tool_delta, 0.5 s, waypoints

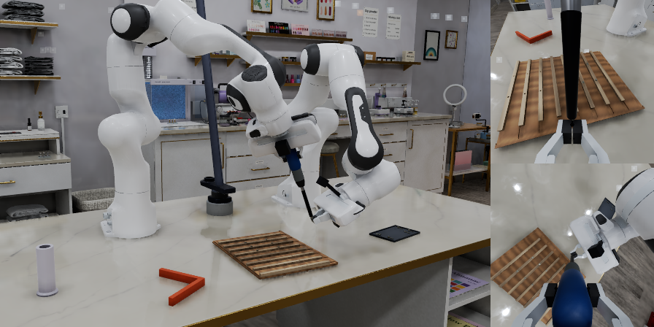R 135 224 1408, 40 82 41, 91 -29 -30, 34. L 214 415 1428, -86 46 -20, -23 0 97, 2. Camera 509, 0 17 98, 100 -1 0

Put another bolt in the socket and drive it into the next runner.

R497501510500500500466 L500500500500500500501
